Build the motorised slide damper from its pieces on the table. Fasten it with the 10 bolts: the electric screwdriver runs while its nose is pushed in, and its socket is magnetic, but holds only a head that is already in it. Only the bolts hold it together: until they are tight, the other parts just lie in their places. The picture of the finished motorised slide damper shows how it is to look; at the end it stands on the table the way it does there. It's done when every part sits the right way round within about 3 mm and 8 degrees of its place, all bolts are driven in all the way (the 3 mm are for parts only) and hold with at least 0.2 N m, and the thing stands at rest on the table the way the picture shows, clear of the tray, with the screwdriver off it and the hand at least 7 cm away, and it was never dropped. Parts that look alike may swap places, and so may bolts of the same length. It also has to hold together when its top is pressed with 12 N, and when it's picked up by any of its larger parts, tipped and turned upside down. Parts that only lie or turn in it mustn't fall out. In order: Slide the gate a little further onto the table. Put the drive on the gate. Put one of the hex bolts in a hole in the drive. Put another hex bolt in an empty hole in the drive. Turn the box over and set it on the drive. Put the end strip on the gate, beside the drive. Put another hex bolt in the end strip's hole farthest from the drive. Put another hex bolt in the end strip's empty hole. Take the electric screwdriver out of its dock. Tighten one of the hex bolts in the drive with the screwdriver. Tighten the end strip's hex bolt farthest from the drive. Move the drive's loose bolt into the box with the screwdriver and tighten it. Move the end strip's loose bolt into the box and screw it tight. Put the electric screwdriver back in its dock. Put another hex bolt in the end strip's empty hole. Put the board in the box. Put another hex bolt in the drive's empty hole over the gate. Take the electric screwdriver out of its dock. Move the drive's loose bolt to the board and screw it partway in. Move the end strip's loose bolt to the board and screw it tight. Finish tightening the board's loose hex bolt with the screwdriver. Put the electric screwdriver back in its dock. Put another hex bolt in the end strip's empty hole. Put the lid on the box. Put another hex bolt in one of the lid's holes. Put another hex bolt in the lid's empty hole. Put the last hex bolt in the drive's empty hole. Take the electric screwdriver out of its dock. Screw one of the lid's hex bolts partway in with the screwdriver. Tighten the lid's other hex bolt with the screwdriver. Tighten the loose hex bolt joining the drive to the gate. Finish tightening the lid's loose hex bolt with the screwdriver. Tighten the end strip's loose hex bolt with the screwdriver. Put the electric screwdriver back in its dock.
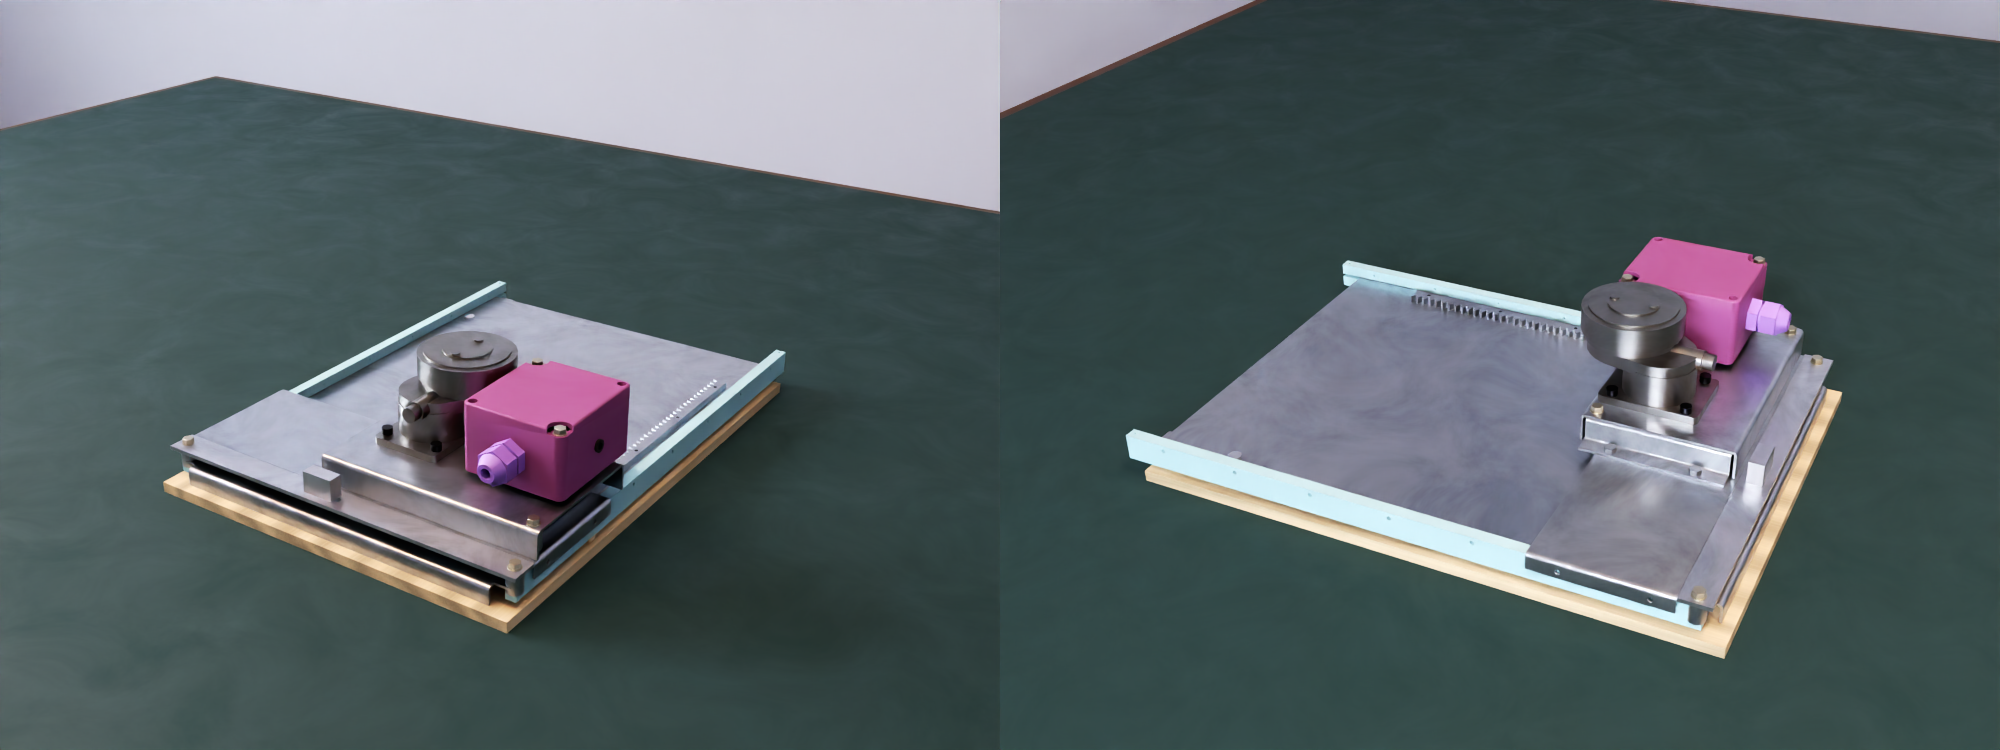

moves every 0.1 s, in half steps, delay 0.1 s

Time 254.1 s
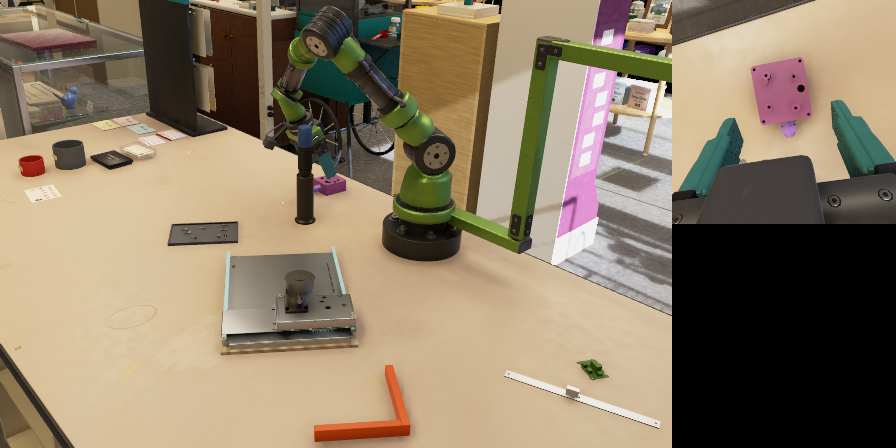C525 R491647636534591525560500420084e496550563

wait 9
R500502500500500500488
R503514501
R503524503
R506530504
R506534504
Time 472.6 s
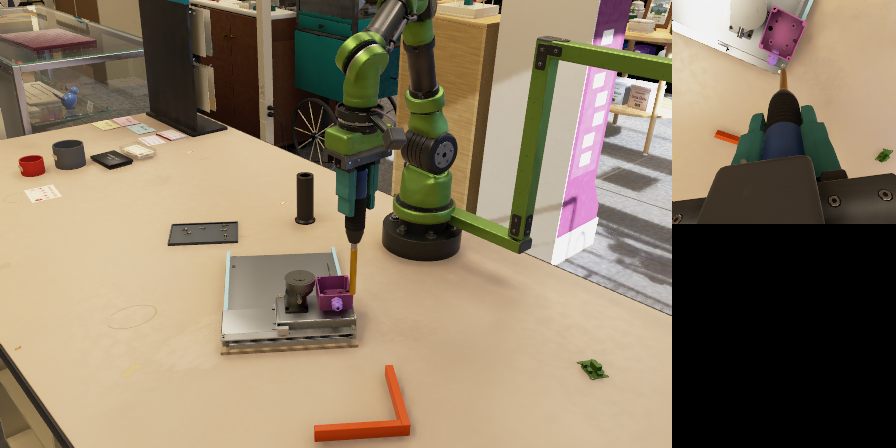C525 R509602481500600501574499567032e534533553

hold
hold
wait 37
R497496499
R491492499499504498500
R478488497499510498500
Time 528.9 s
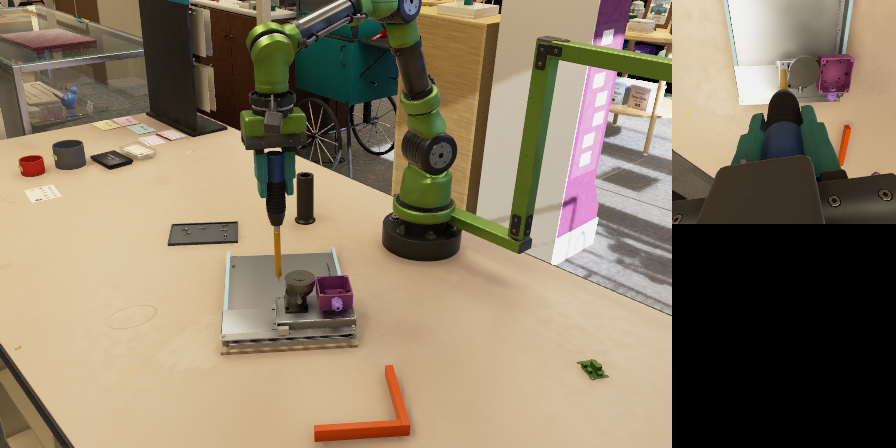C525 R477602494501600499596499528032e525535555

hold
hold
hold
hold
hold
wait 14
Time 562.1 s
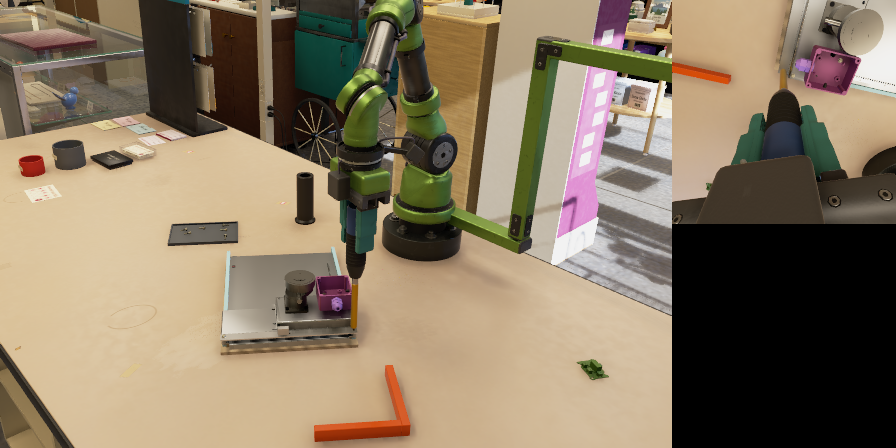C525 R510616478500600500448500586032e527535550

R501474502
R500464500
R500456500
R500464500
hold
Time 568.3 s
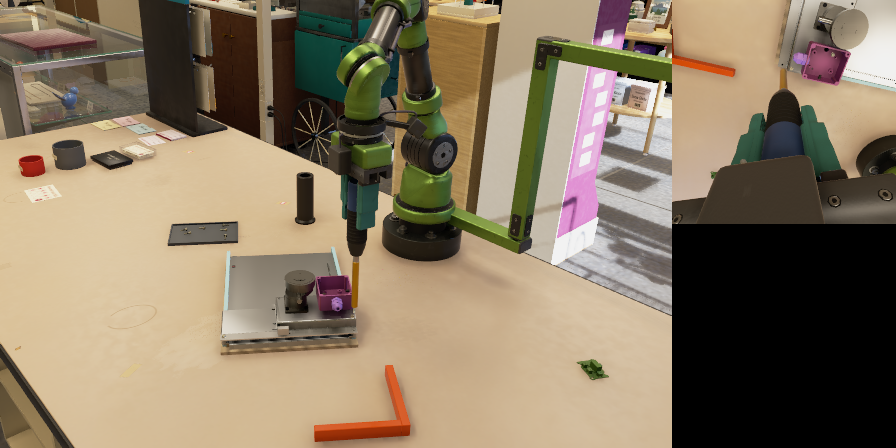C525 R510606478500600500448500586032e530534552

hold
hold
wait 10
R500492500
R501482502
R498468507500502500500
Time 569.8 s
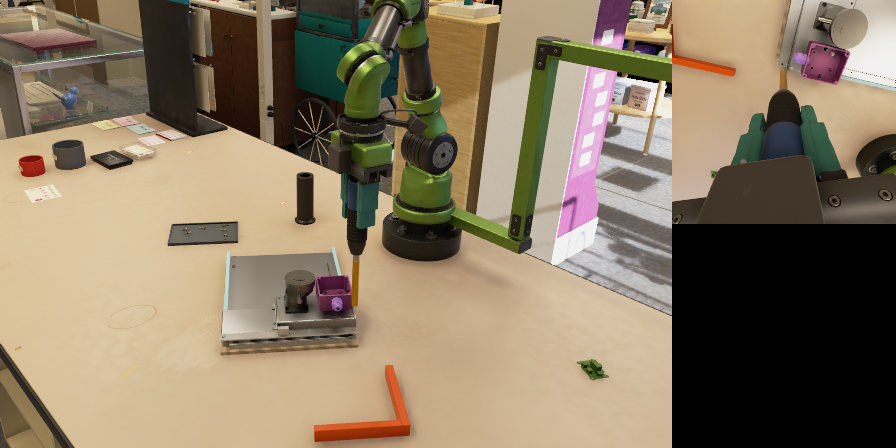C525 R510605478500600500448500586032e530534552

R493452515500504500500
R487458536500506500500
R483482565500508500500
R482518564501508502500
R492550532501506502500
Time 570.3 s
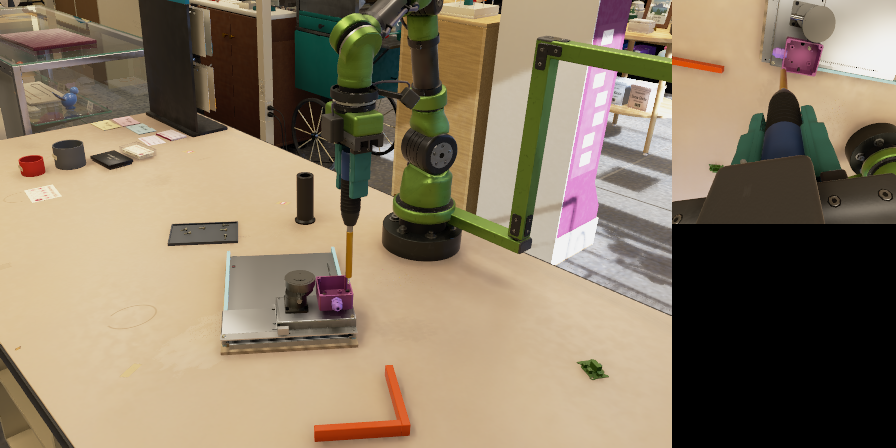C525 R507598488500600500453500588032e537531558

R501556508
R501538502
R500518500
hold
R500500500
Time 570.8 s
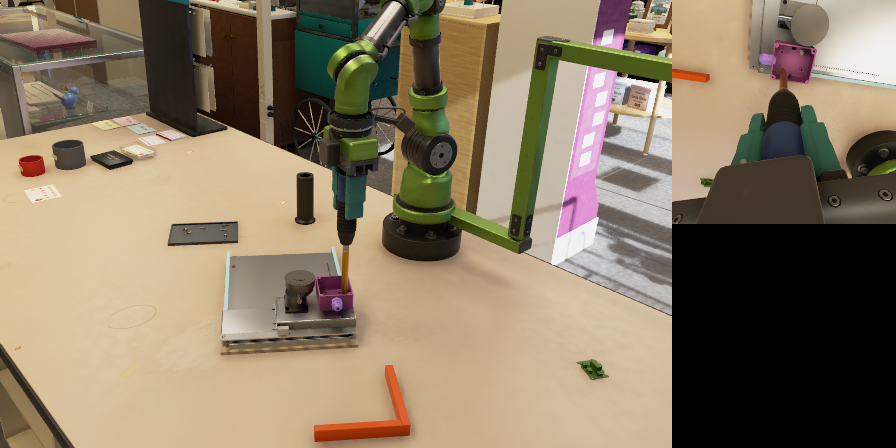C525 R506608491500600500455500589032e538531559

hold
hold
hold
hold
hold
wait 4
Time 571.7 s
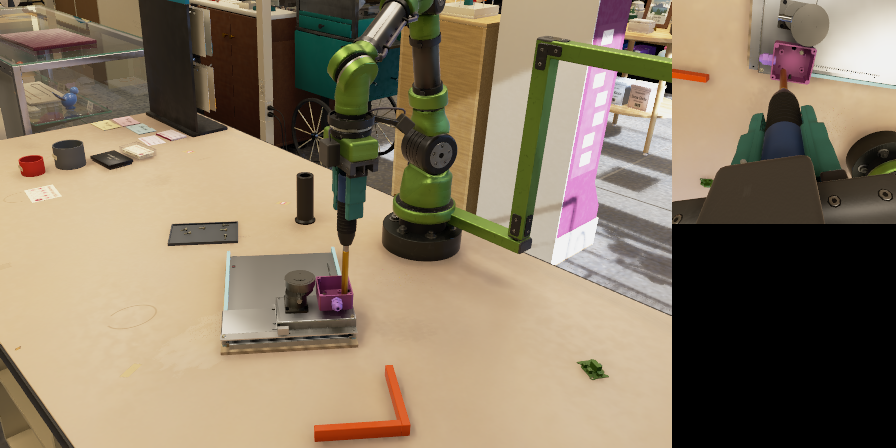C525 R506608491500600500455500589032e538531559

hold
hold
hold
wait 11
R500500500
R500502500498500501500
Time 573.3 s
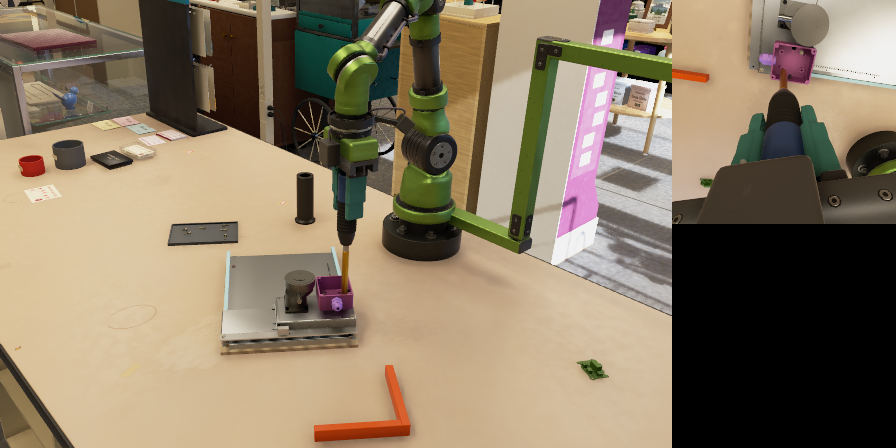C525 R506608491500600500455500589032e538531559

hold
hold
hold
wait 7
R500500500
R500504500
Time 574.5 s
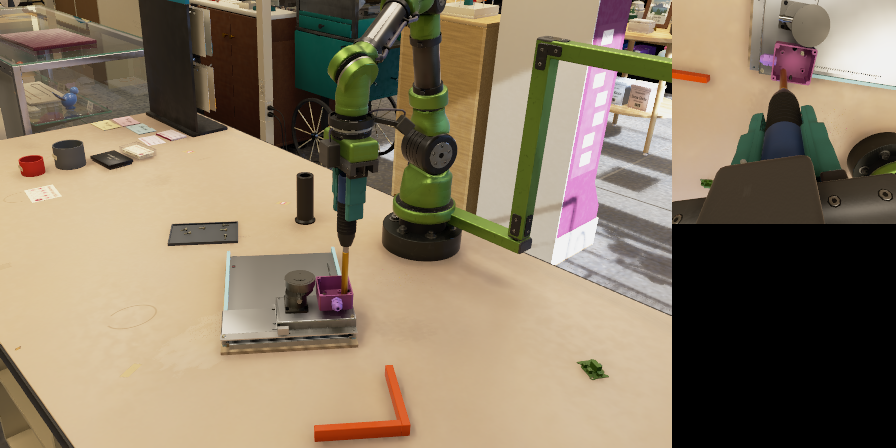C525 R506609491499600499455500589032e538531559

R500506500
hold
R500500500
hold
R500500500
R500502500
R500502500
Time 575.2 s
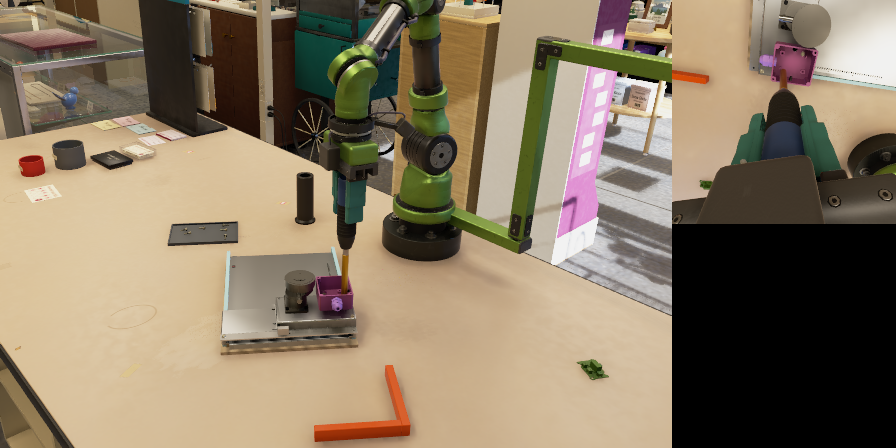C525 R506610491499600499455500589032e538531559

R500502500
R500502500
R500502500
R500502500
R501502502
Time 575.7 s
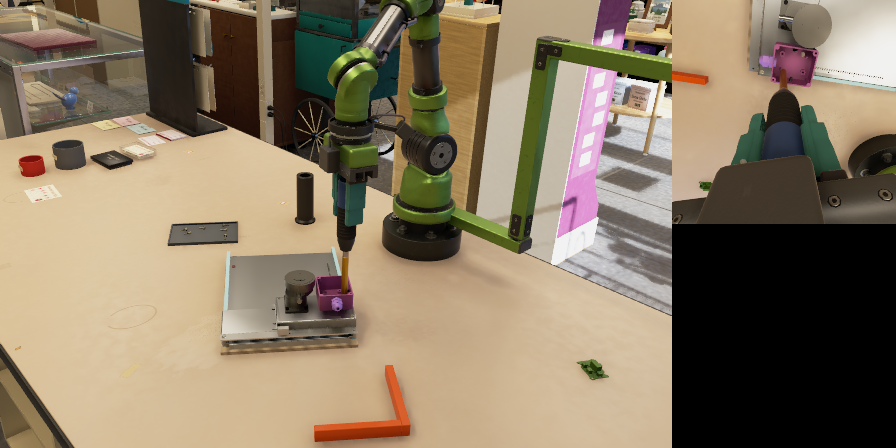C525 R506611491499600499455500589032e537531559

hold
R498502501
hold
R500498500
hold
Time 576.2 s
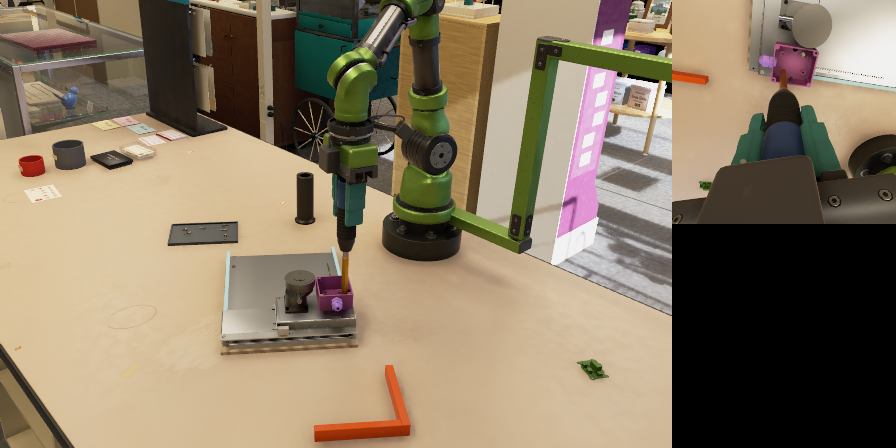C525 R506611491500600499455501589032e537531559

hold
hold
hold
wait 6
R500500500
R500504500
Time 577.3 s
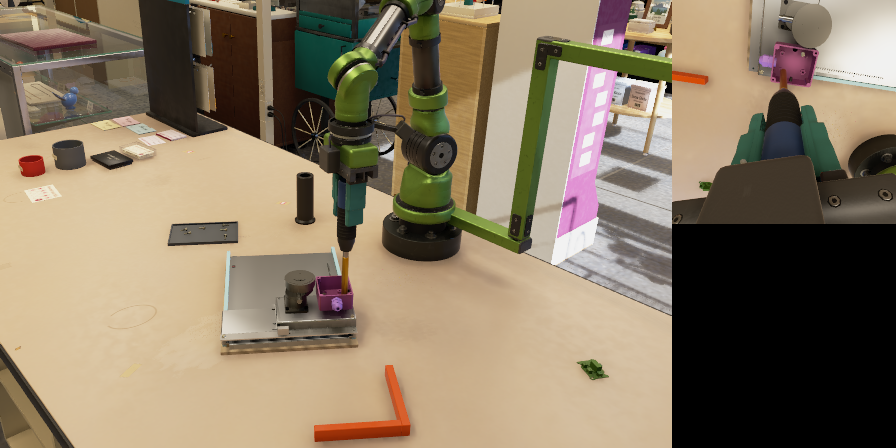C525 R506611491499600499455501589032e538531559

R500506500
R500508500
R500508500
hold
R500506500
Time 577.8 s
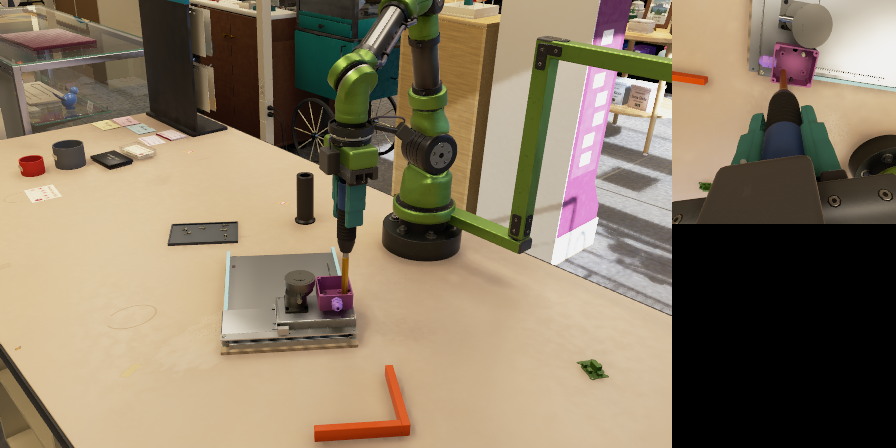C525 R506612491499600499455500589032e537531559

hold
hold
hold
hold
R499506503
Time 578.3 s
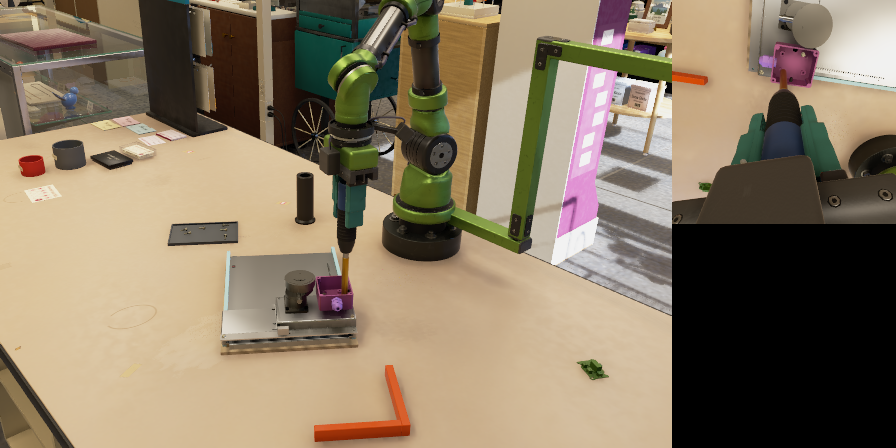C525 R506612491499600499455500589032e537531559

hold
R500506500
hold
R500506500
hold
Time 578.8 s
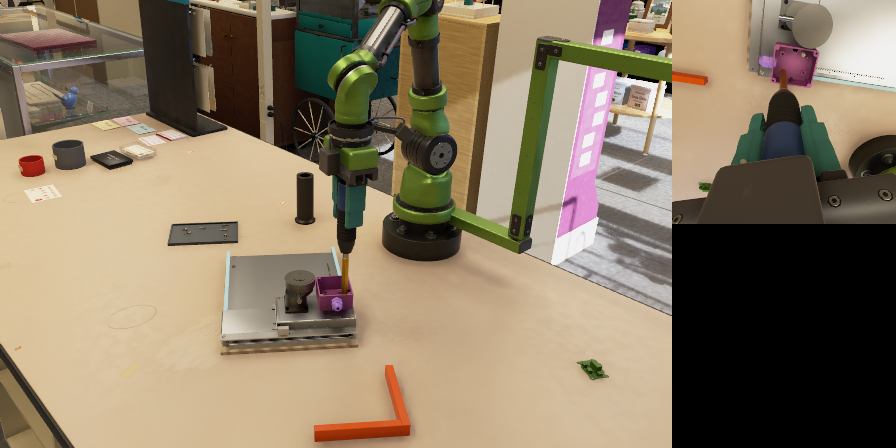C525 R506612491500600499455500589032e537531559

R500508500
hold
hold
hold
hold
